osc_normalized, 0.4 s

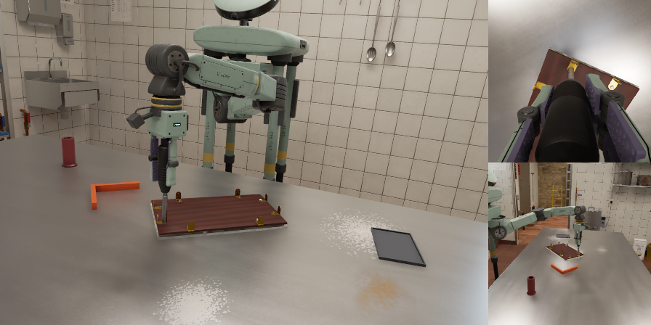R 830 89 132, 2 1 -100, -47 -88 -2, 34. Base. Camera 1494 492 403, -91 -30 -29, -34 94 8

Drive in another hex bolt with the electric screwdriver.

[0.001, 0.000, 0.033, 0.000, 0.000, 0.000, 0.99, 0.000, 0.000, 0.000]
